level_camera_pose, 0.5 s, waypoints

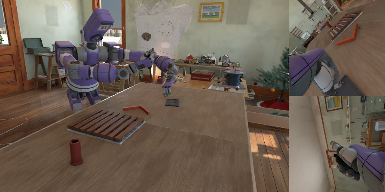R 46 89 1235, 43 -67 61, 84 4 -55, 0, tips 68 94 79, 21 35 77, 5 30 66, -11 31 66. L 169 419 1357, 9 99 -15, 45 9 89, 0, tips 18 -40 106, 19 -52 108, 7 -45 63, -10 -43 56. Base. Camera 1237, 1 29 96, 100 -2 0
R511522559543433561584504445000t500500500i500500500m500500500r500500500 L542605589509599485545509589000t500500500i500500500m500500500r500500500 B500500500

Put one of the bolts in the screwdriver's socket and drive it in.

Rt496502500i500500496m500501496r500500498 L528597579549578462564496576000t502484490i503515489r500501501
